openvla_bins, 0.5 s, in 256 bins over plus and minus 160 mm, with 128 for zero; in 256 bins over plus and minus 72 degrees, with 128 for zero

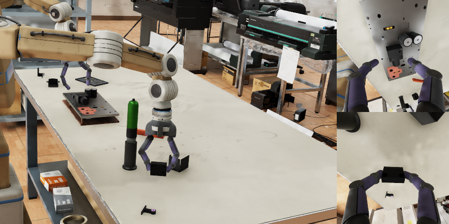R -30 166 1458, -7 98 18, 100 7 -4, 40, tips 0 -28 145, 0 28 146. L -381 -117 2032, 18 97 19, 94 -22 25, 68, tips 0 43 146, 0 -42 147. Base. Camera 1457, 8 -94 -33

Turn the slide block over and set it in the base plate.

142 51 144 157 125 117 51 128 128 128 128 129 128 128 128 128 128 128 128 137 128 128 128 128 128 128 128 128 128
